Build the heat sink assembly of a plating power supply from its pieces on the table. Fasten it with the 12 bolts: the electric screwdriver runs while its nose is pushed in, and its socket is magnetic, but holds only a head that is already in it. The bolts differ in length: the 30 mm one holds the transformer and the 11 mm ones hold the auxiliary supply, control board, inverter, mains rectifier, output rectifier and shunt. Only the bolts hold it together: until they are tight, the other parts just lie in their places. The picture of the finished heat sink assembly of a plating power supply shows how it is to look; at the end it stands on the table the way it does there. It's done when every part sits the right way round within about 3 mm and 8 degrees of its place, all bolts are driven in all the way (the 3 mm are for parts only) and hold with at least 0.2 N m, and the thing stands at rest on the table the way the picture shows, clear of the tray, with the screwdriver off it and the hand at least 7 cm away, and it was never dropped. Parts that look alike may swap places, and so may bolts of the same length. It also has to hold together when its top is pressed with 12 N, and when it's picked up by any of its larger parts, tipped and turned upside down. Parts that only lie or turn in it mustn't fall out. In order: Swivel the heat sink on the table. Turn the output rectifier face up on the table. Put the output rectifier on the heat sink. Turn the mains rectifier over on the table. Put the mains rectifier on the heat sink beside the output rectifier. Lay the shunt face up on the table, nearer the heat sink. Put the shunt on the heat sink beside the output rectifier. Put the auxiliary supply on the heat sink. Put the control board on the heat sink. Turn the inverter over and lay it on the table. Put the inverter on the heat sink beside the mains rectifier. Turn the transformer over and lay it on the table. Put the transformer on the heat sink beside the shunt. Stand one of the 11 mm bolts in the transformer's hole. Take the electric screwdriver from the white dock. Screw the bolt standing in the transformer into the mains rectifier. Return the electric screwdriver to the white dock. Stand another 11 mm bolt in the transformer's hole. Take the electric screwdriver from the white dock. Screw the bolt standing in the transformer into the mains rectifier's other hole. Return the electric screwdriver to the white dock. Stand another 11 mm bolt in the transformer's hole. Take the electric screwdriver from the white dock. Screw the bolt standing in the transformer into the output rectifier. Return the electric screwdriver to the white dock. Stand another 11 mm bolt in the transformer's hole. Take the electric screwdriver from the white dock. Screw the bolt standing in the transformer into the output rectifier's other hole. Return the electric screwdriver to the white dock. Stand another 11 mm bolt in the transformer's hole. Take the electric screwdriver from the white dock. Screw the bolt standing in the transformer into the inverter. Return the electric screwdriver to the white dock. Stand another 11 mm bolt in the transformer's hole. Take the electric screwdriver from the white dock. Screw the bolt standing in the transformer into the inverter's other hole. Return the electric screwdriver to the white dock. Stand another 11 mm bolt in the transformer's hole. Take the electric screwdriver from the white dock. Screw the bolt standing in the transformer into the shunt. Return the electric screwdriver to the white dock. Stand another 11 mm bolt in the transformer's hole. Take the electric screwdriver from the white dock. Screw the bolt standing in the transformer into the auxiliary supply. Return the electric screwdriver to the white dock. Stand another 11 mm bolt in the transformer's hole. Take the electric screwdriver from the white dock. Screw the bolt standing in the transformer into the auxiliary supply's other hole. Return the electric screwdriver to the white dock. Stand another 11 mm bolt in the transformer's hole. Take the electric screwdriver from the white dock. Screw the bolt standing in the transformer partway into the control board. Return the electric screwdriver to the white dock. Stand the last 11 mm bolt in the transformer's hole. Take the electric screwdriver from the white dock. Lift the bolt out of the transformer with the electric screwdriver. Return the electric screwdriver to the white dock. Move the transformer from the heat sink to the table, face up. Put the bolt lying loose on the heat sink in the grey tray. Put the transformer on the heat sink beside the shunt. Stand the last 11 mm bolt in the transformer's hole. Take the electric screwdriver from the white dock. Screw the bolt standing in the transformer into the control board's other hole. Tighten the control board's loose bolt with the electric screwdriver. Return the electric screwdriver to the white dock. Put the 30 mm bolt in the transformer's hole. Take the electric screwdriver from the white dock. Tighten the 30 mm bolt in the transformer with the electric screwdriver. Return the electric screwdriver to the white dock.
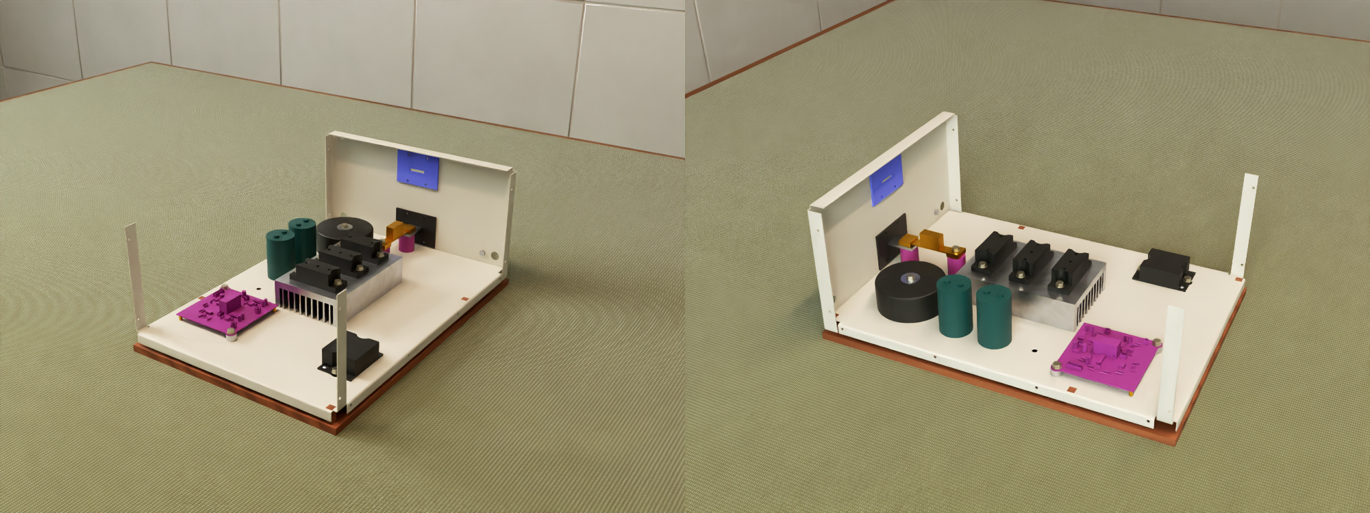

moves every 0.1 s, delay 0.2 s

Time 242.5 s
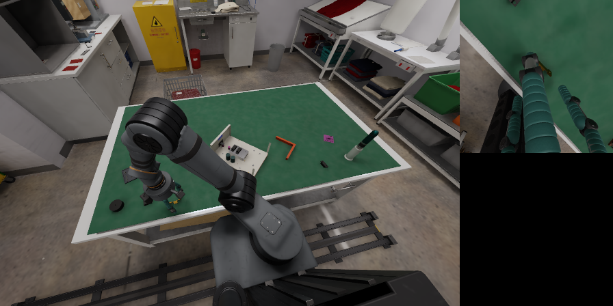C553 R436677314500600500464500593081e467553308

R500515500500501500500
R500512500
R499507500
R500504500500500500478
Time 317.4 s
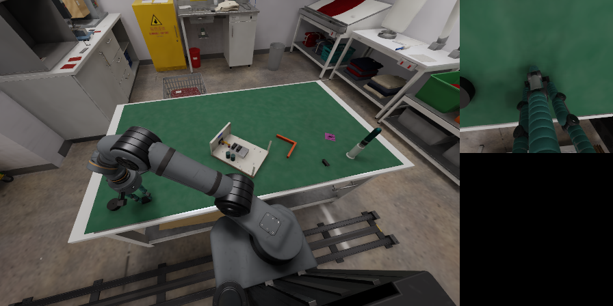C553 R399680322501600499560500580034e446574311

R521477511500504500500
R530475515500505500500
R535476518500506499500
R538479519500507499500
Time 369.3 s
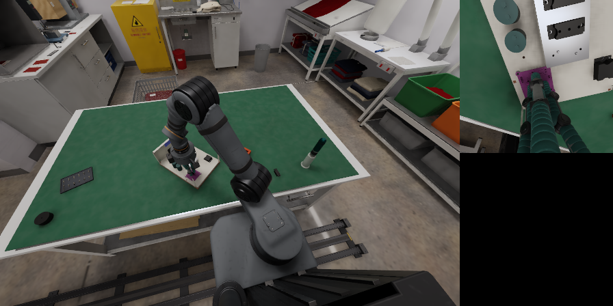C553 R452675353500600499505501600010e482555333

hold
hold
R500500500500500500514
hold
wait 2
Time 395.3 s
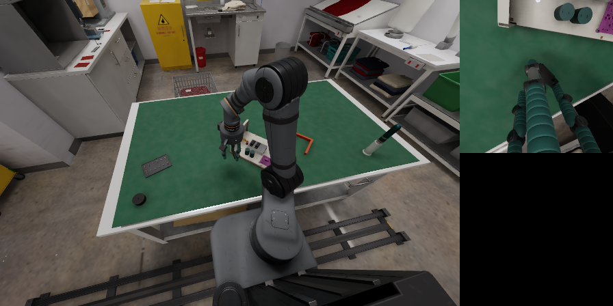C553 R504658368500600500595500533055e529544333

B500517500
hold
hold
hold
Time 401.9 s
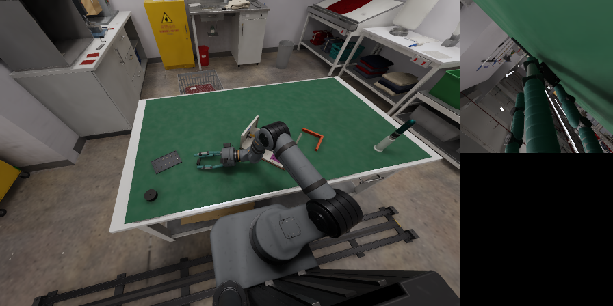C553 R460672371402522504522598499066e542601349

R500488500499500498500
R499486500499500495505
R497489500500500489500
R495493500500500482500
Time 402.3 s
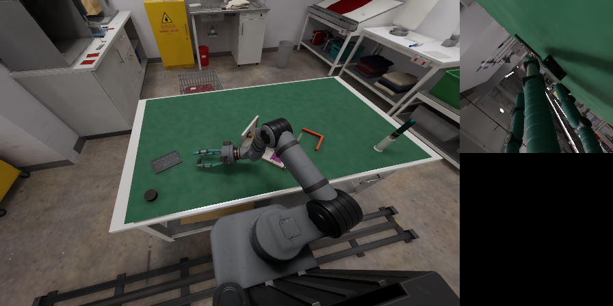C553 R460668371403524504524597498065e542597348

R494497499499499476500
R494499500498499471500
R495500501498500470500
R496500501499501471500
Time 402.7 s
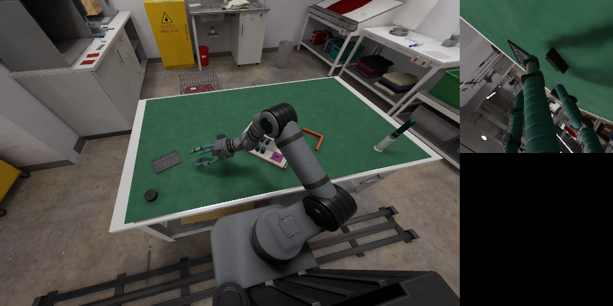C553 R458665370414551502551586498071e539579344

R496500501500500474500
R495500501500500476500e465473500
R496500501500500478500
R496499502500500479500
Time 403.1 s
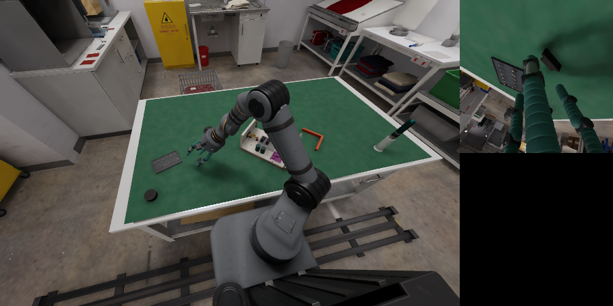C553 R457665370438578501578562496071e527561342

R495501500499500479500
R496501499500500479500
R498500499500500477500
R499499500500500476500
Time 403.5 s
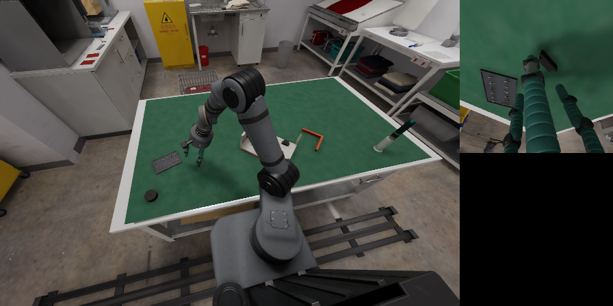C553 R455665370468595499595532496071e510553342

R499500501500501480500
R500500501501501487500
R502500501501500494500
hold
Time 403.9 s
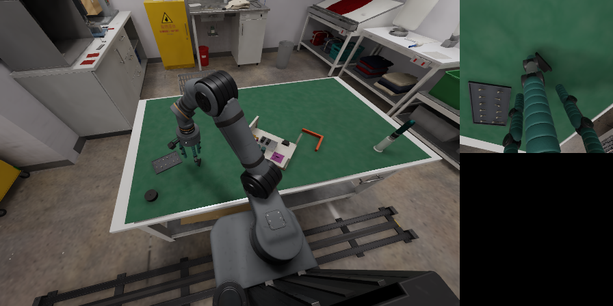C553 R454665370497600499600503495071e494555341

hold
hold
hold
hold
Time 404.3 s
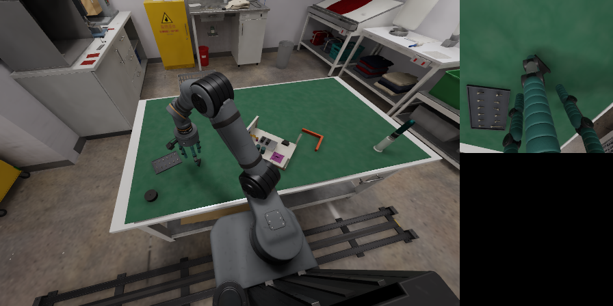C553 R454665371500600499600500496071e490556341

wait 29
R501501500
R501502501
R501502501
R501502501500501500500
R502502500
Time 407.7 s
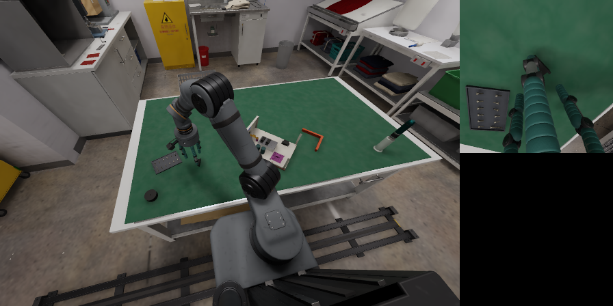C553 R454665371500600499600500496071e490556341

R502501501
hold
hold
hold
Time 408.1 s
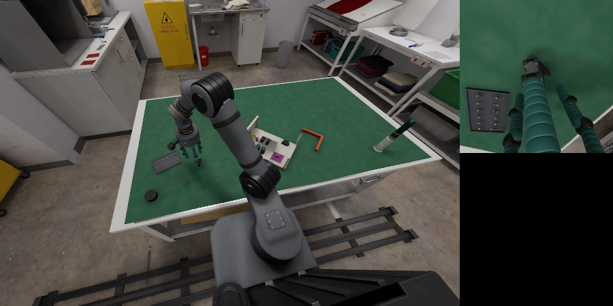C553 R455666371500600499600500495071e491556341

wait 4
R500503500
R500506500
R500510500
R500514500
R500516500
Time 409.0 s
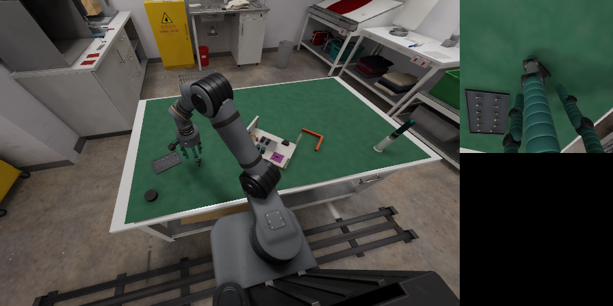C553 R455668371500600499600500495071e490557342

R500514500
R500510500
R500506500500500500478
R500503500
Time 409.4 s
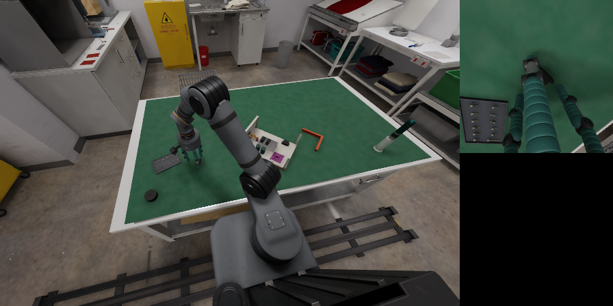C553 R455674371500600499600500495071e488560344

R500502500
hold
hold
hold
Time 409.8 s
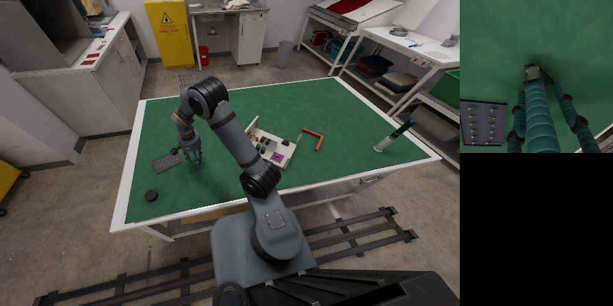C553 R455675371500600499600500495057e487560344

hold
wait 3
R499498500
R500494500
R502490500500500501500
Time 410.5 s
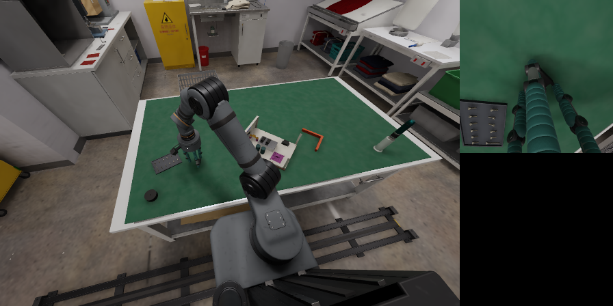C553 R455675371500600499600500495056e487560344

R504487500500500503500
R505489499500499509500
R505493499500499516500
R505496500500500521500e544494502
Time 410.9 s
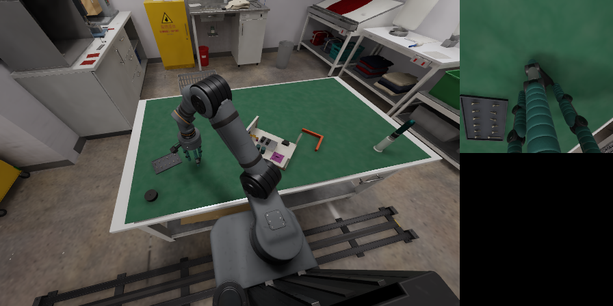C553 R456671371498600500600502495056e490558343

R504499501500500522500
R504500501500500522500e550510504
R504500501500500522500
R503499499500500522500
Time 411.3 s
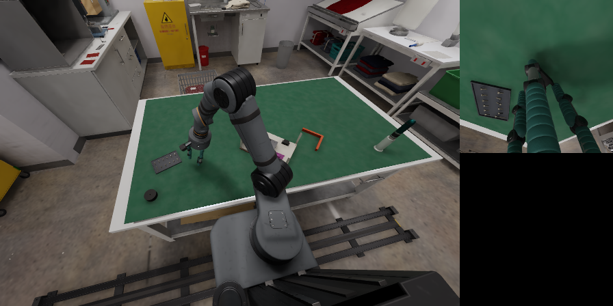C553 R457669371471596500596529496056e506554343

R501499500501500522500e540524497
R500499500501499523500
R501499500501499527500
R502499500501500533500e533546504
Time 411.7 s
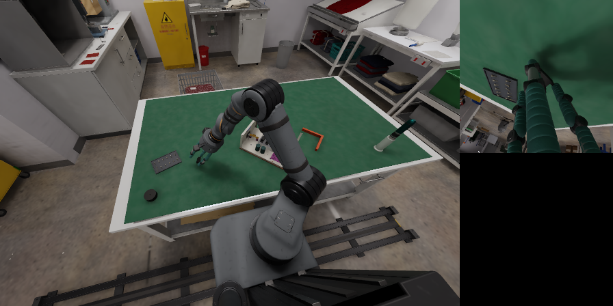C553 R458670371443582502582557496056e525562343

R502498502502500534500
R502501504501500529500
R502504502501500521500
R503508501501501513500
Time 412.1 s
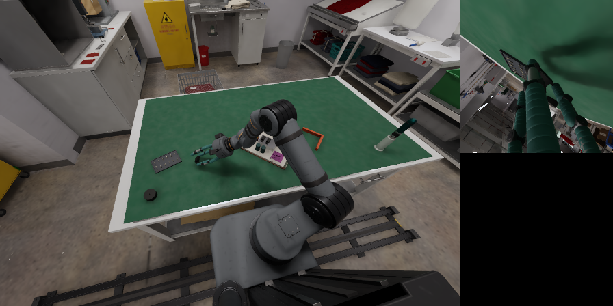C553 R459667371414551503551586498056e538579344

R502509500500501507500
R500507500
R499504500
hold
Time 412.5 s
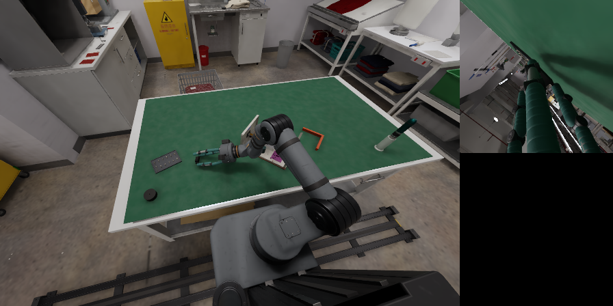C553 R460670372405531504531595498056e541594348

hold
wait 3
R500501500
hold
R500502500
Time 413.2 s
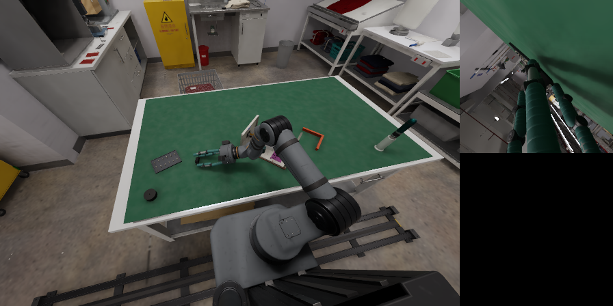C553 R460671372405530504530595498056e541595348

R500502500
R500503500
R500503500
R500502500
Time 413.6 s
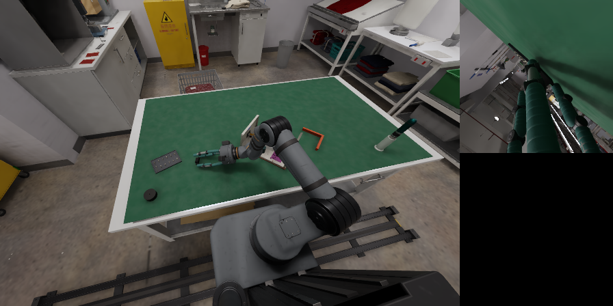C553 R460672372405530504530595498056e541595348

R500500500
hold
hold
hold
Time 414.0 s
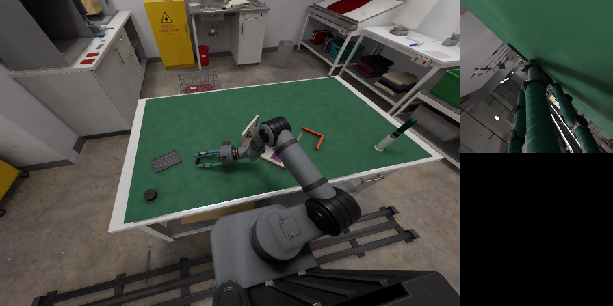C553 R460672372405530504530595498056e541596348

hold
hold
R500500500500500500514
R500500500500500500510
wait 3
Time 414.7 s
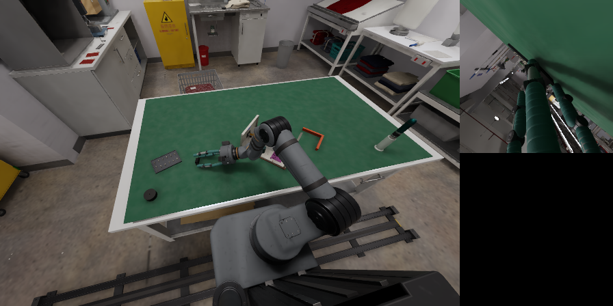C553 R460672372405530504530595498060e541596348

hold
R501500500
hold
R500499500
R500497500
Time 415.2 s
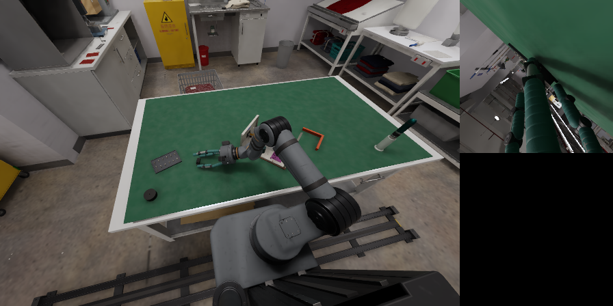C553 R460672372405530504530595498065e541596348

R500494500
R500490500500500499500
R499487500500500498505
R498487500500499494500
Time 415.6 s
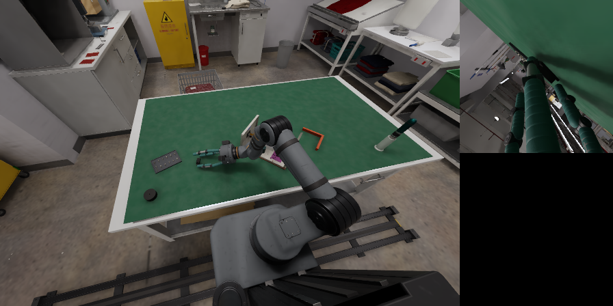C553 R460671372405530504530595498066e541594348

R497489499499499489500
R496493500499500482500
R494497500499500476500
R494499500499500473500
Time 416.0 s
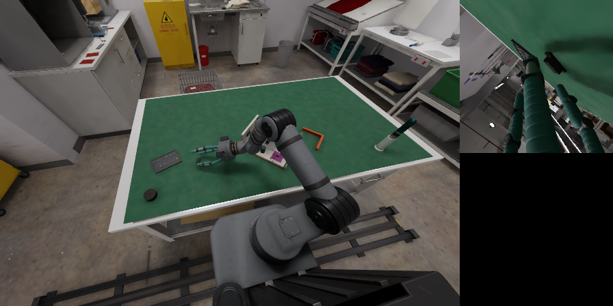C553 R459665372408539503539592498071e541584345

R495499500499500472500
R495499501499500474500
R495499502500500477500e467472500
R495500501500500479500
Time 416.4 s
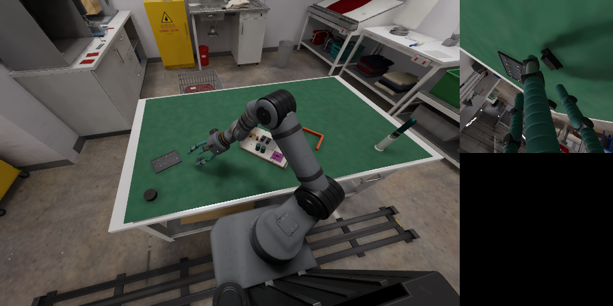C553 R457664371429570502570571497071e532565342

R495499500500500479500e461481500
R495499499500500478500
R496500500500500478500
R496501499499500477500
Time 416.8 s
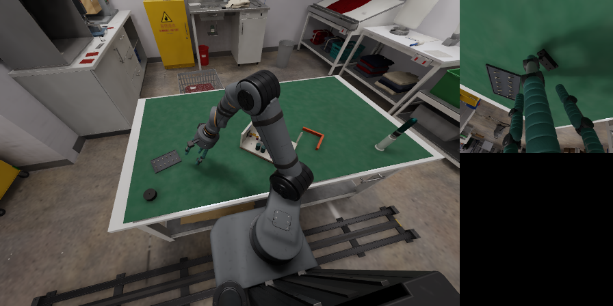C553 R455664371455589500589545496071e517555342

R498500500500500476500
R500499501500501479500
R500499501501501485500
R500500501501500491500
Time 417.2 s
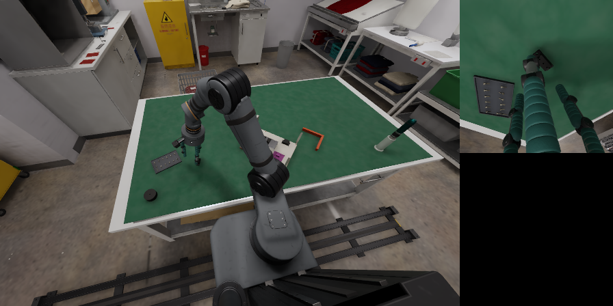C553 R454664371486599499599514496071e499554341

hold
hold
hold
hold
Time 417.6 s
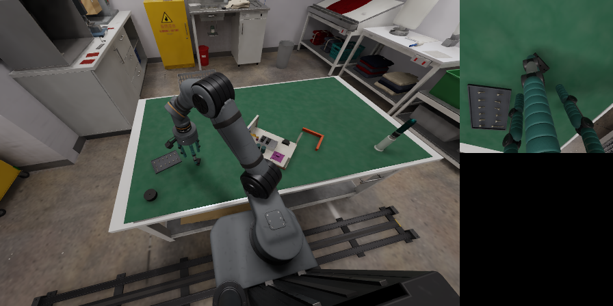C553 R454663371500600499600500496071e491556341

R500500500
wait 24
R501500500500501500481
R501500500500505500500
R502501500500510500500
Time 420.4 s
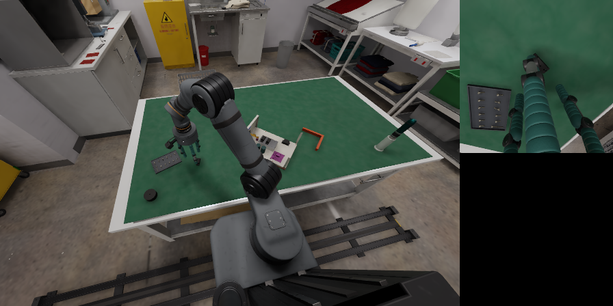C553 R454663371500600500600500496071e491556341

R504501501500516500500
R506502501500523500500
R508502501500529500500
R508502501500532500500
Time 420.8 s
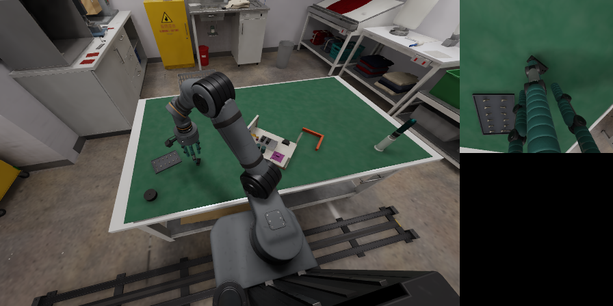C553 R455664371500600500597500477052e491556341

R508502501500534500500
R509502500500534500500
R508501501500531500500
R507501501500526500500
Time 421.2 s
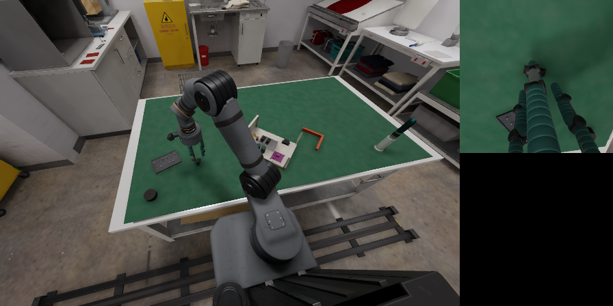C553 R459665372500600499574499433052e493555341

R505501500500518500500
R502500500500511500500
hold
R500500500
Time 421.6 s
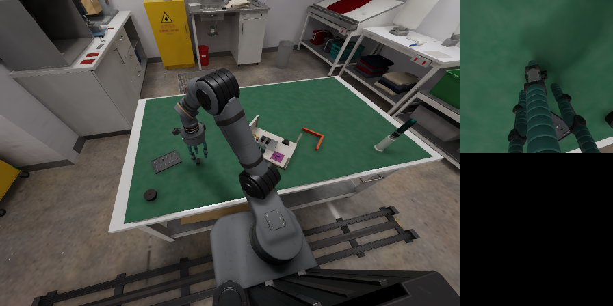C553 R461665372500600499547499412052e494554341

hold
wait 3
R500501500
R500504500
R500508500
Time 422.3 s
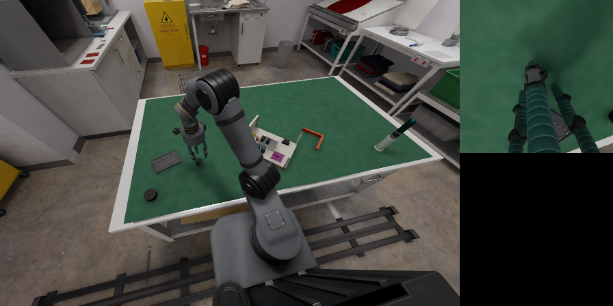C553 R461665372500600499545499411052e494554341

R501512500
R501515500
R500515499
R500512500
